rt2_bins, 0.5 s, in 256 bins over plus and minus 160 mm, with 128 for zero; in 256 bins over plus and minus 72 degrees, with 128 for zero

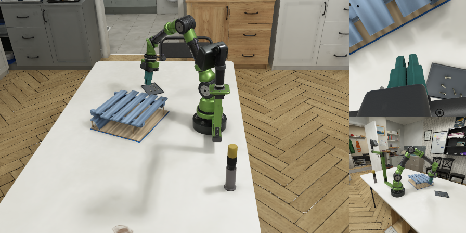R 339 -239 125, 15 17 -97, 78 -63 1, 6. Camera 27 1501 971, 8 -85 -52, -100 -8 -3

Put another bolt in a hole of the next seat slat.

0 116 208 143 102 148 112 255
